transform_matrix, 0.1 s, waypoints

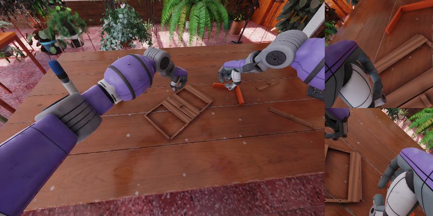R 571 -297 134, 0 0 -100, 98 21 0, 5, tips 17 33 107, 18 61 108, 7 44 74, -10 40 66. L 632 -123 73, 5 -5 -100, -61 79 -7, 0, tips 18 -41 106, 19 -54 107, 7 -45 63, -10 -43 56. Base. Head -5 50. Camera 182 -7 479, 64 -5 -77, -8 -100 0
right matrix: -0.210 0.978 0.003 0.571 0.978 0.210 0.000 -0.297 -0.001 0.003 -1.000 0.134; gripper: 0.005; thumb: 0.017 0.033 0.107; index: 0.018 0.061 0.108; middle: 0.007 0.044 0.074; ring: -0.010 0.040 0.066
left matrix: -0.793 -0.608 0.046 0.632 -0.609 0.791 -0.049 -0.123 -0.006 -0.067 -0.998 0.073; gripper: 0.000; thumb: 0.018 -0.041 0.106; index: 0.019 -0.054 0.107; middle: 0.007 -0.045 0.063; ring: -0.010 -0.043 0.056
base: 0.000 0.000 0.000
head: -0.084 0.873

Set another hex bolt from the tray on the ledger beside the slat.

right matrix: -0.210 0.978 0.003 0.571 0.978 0.210 0.000 -0.297 -0.001 0.003 -1.000 0.133
left matrix: -0.784 -0.619 0.044 0.629 -0.620 0.783 -0.048 -0.108 -0.005 -0.065 -0.998 0.031; thumb: 0.019 -0.044 0.104; index: 0.019 -0.051 0.106; ring: -0.010 -0.042 0.056
head: -0.086 0.872
